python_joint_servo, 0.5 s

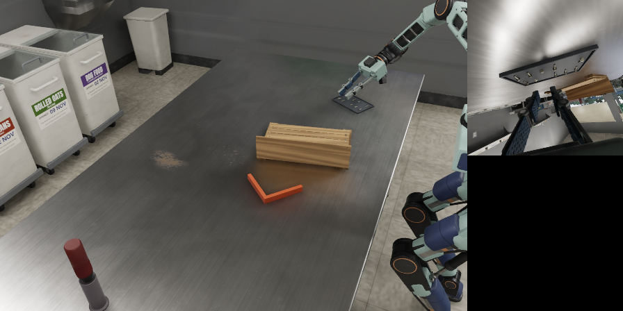R joints 62 70 13 69 46 77 43, 517 -282 48, 47 75 -46, -84 54 0, 28. Torso joints 306. Base. Camera 192 1237 859, 41 -70 -59, -88 -46 -6
arm.servo_j([1.075, 1.220, 0.219, 1.210, 0.795, 1.351, 0.747])
arm.gripper.move(0.028)
torso.move(0.306)
base.move(0.000, 0.000, 0.000)

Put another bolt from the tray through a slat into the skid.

arm.servo_j([1.095, 1.333, 0.232, 1.072, 0.806, 1.428, 0.752])
